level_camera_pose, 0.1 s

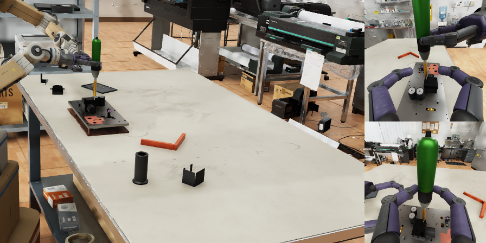R -299 464 1951, 84 18 51, 52 0 -85, 27, tips 0 -21 145, 0 22 146. L -326 511 2003, 51 18 -84, -86 0 -52, 47, tips 0 32 130, 0 -31 131. Base. Camera 1457, 3 33 94, 100 -8 0
R425616738584518551552500415027t500500500i500500500 L419628751551518416414500448047t500500500i500500500 B500500500

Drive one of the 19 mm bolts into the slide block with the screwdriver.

R425616738584518551552500414012t500526488i500459476 Lt500499500
